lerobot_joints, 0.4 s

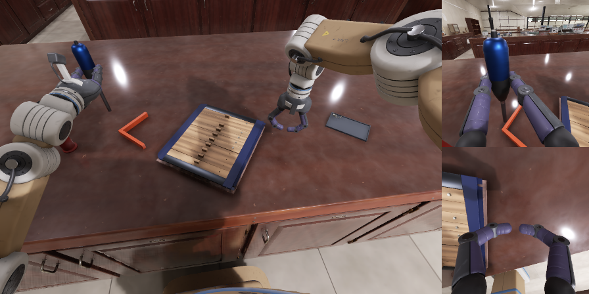R joints 100 10 -130 41 -68 34 -118, 534 -287 73, 0 0 -100, -45 -89 0, 11, tips 0 -14 130, 0 14 130. L joints 32 19 -18 105 -3 -44 118, 641 241 272, 99 -13 -10, -13 -99 2, 24, tips 0 -7 151, 0 -48 156. Torso joints 441. Base. Head -8 50. Camera 105 -11 545, 63 -9 -77, -14 -99 0
{"right_j1.pos": 100.1, "right_j2.pos": 9.9, "right_j3.pos": -130.4, "right_j4.pos": 41.3, "right_j5.pos": -67.8, "right_j6.pos": 33.9, "right_j7.pos": -117.7, "right_grip.pos": 9, "right_thumb_x.pos": 0.0, "right_thumb_y.pos": -14.2, "right_thumb_z.pos": 130.2, "right_index_x.pos": 0.0, "right_index_y.pos": 13.6, "right_index_z.pos": 130.4, "left_j1.pos": 31.7, "left_j2.pos": 19.1, "left_j3.pos": -18.3, "left_j4.pos": 104.5, "left_j5.pos": -3.1, "left_j6.pos": -43.9, "left_j7.pos": 118.1, "left_grip.pos": 19, "left_thumb_x.pos": 0.0, "left_thumb_y.pos": -7.2, "left_thumb_z.pos": 150.7, "left_index_x.pos": 0.0, "left_index_y.pos": -48.1, "left_index_z.pos": 155.9, "t1.pos": 440.6, "forward.pos": 0.0, "left.pos": 0.0, "turn_left.pos": 0.0, "pan.pos": -8.1, "tilt.pos": 50.1}

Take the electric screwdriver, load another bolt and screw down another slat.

{"right_j1.pos": 100.0, "right_j2.pos": 9.9, "right_j3.pos": -130.3, "right_j4.pos": 41.3, "right_j5.pos": -67.7, "right_j6.pos": 33.8, "right_j7.pos": -117.7, "right_grip.pos": 9, "right_thumb_x.pos": 0.0, "right_thumb_y.pos": -14.3, "right_thumb_z.pos": 130.3, "right_index_x.pos": 0.0, "right_index_y.pos": 13.0, "right_index_z.pos": 130.5, "left_j1.pos": 32.5, "left_j2.pos": 15.8, "left_j3.pos": -20.3, "left_j4.pos": 104.4, "left_j5.pos": -10.9, "left_j6.pos": -41.1, "left_j7.pos": 121.5, "left_grip.pos": 8, "left_thumb_x.pos": 0.0, "left_thumb_y.pos": -61.2, "left_thumb_z.pos": 99.7, "left_index_x.pos": 0.0, "left_index_y.pos": 25.6, "left_index_z.pos": 138.8, "t1.pos": 441.1, "forward.pos": 0.1, "left.pos": -0.2, "turn_left.pos": 0.0, "pan.pos": -8.0, "tilt.pos": 50.1}
